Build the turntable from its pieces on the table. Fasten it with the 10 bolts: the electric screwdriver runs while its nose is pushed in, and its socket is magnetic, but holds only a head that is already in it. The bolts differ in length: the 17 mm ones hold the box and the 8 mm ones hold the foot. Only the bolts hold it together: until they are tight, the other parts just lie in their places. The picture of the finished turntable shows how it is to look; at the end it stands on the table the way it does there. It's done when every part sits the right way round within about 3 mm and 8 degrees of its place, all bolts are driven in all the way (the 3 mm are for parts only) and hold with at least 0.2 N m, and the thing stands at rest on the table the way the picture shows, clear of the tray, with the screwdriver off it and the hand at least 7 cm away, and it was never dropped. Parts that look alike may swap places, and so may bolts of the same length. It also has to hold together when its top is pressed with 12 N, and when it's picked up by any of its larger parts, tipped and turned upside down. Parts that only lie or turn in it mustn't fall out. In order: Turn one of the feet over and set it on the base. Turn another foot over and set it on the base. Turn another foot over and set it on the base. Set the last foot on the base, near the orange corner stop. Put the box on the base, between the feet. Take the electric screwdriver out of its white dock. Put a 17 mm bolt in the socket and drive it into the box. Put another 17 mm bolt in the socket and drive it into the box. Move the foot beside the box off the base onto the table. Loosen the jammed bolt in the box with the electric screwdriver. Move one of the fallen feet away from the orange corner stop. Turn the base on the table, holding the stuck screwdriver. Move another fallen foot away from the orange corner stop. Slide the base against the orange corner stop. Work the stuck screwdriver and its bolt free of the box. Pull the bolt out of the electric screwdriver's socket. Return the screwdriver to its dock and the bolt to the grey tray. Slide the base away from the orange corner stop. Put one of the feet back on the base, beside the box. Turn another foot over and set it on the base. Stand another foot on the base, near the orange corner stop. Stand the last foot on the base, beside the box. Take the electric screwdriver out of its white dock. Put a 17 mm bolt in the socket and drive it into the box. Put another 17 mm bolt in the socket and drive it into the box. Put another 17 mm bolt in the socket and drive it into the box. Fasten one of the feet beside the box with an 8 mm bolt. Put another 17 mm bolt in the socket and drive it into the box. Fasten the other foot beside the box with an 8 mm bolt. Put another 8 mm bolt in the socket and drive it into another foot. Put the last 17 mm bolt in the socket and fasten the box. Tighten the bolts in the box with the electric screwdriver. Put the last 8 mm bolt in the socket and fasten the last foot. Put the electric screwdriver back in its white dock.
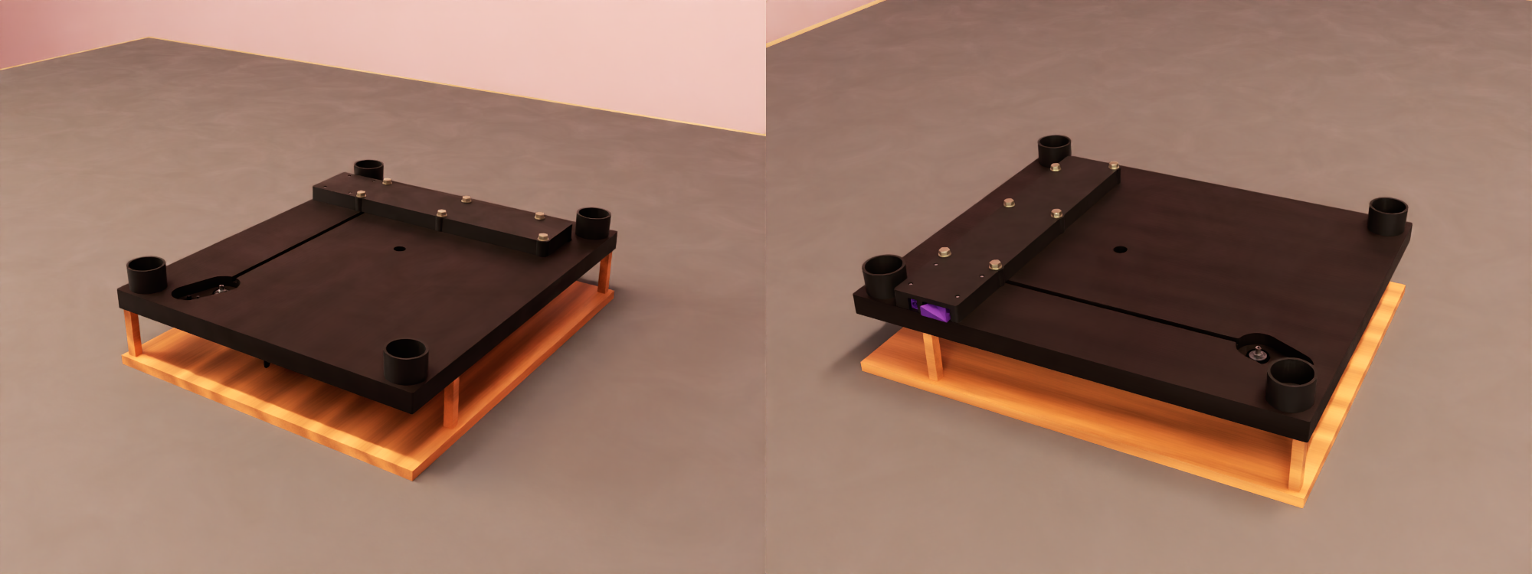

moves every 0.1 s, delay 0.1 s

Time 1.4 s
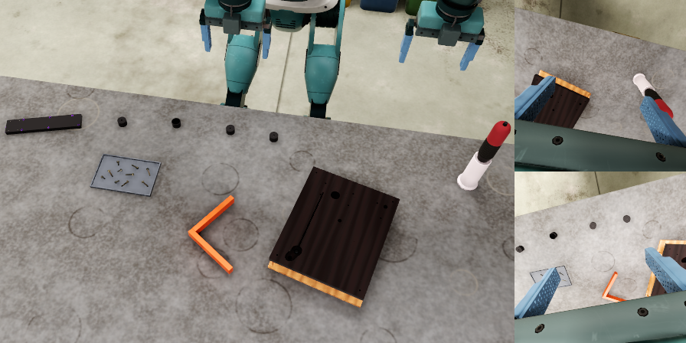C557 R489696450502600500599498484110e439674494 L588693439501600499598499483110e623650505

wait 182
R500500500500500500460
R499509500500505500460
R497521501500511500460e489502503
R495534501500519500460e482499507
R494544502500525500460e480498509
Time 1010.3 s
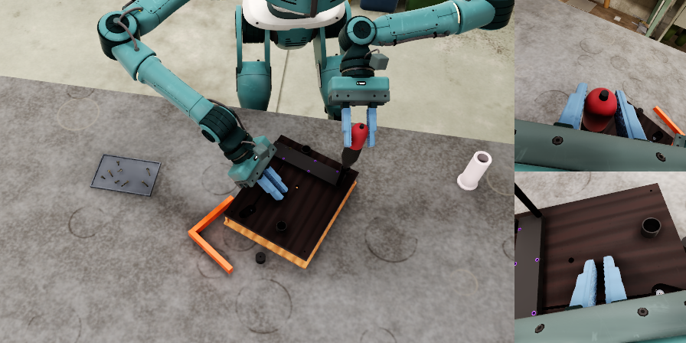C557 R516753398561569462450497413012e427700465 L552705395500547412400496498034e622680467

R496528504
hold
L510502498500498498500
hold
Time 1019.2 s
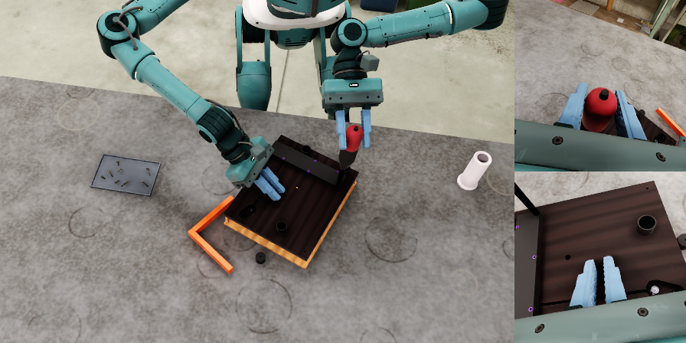C557 R514753398561570463450497413011e426700466 L550705393503547412400501497034e617679465

hold
hold
hold
hold
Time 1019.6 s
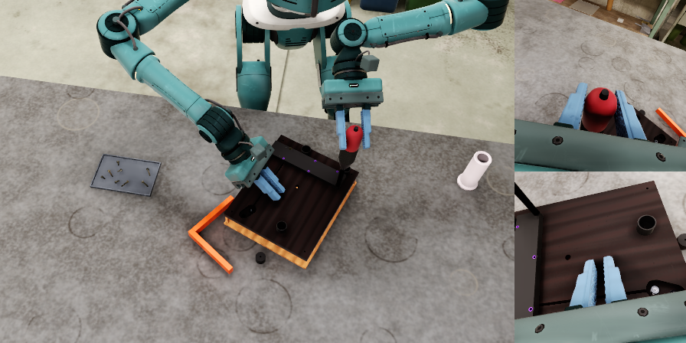C557 R514753398561570463450497413011e426700466 L549705393503547412400501497034e617679465

hold
hold
hold
hold
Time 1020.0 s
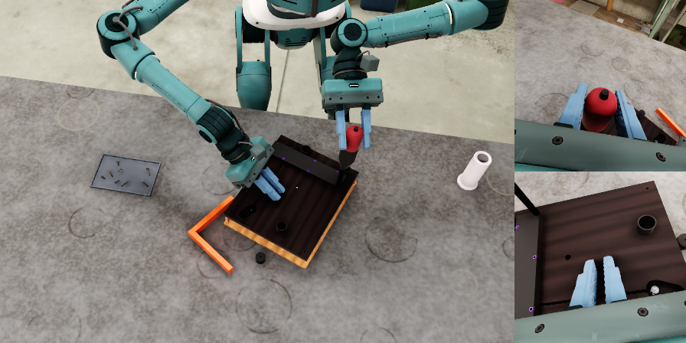C557 R514753398561570463450497413011e426700466 L549705393503547412400501497034e617679465

hold
hold
hold
hold
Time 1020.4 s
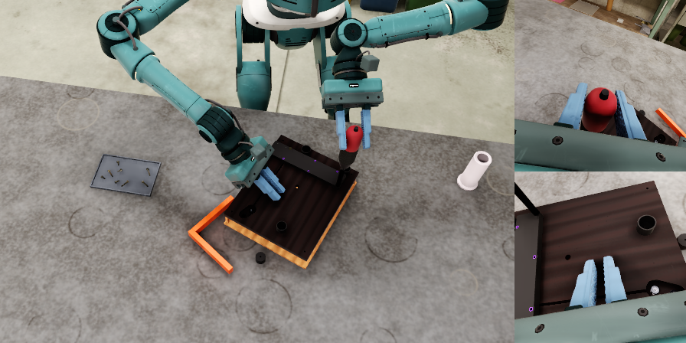C557 R514753398561570463450497413011e426700466 L549705393503546412400501497034e617679465

hold
hold
hold
hold
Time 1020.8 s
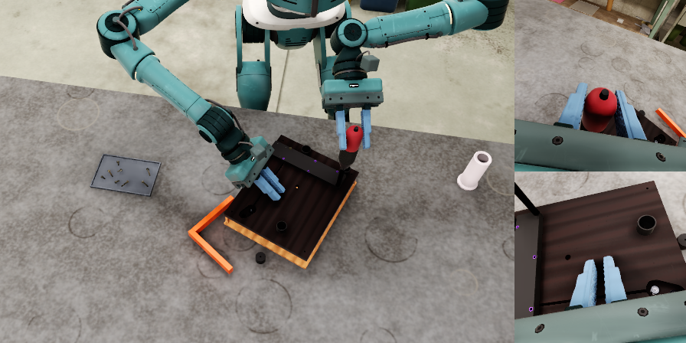C557 R514753398561570463450497413011e426700466 L550705393503546411400501497034e617679465

hold
hold
hold
hold
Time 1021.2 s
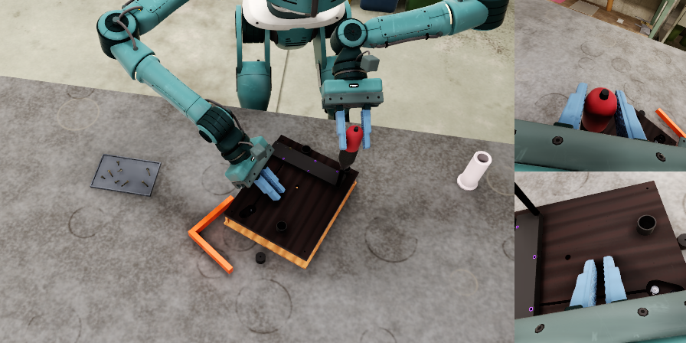C557 R514753398561570463450497413011e426700466 L550705393503546411400500497034e617679465

hold
hold
hold
hold
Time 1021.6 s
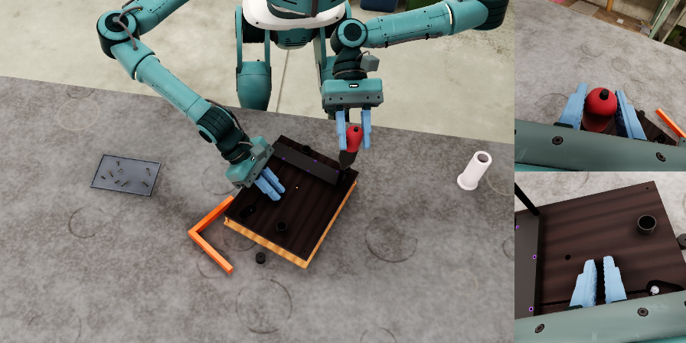C557 R514753398561570463450497413011e426700466 L550705393503546411400500497034e617679465

hold
hold
hold
hold
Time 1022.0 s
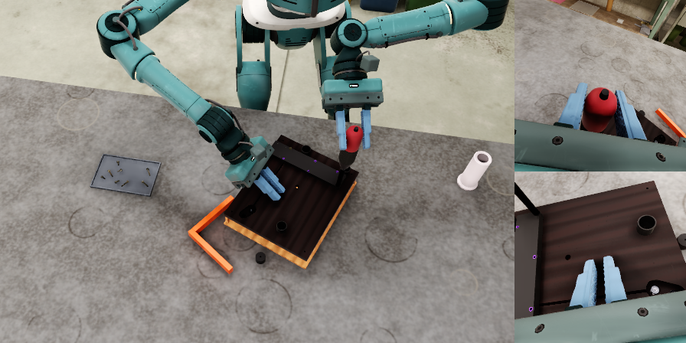C557 R514753398561570463450497413011e426700466 L550705393503546411400500497034e617679465

hold
hold
hold
hold
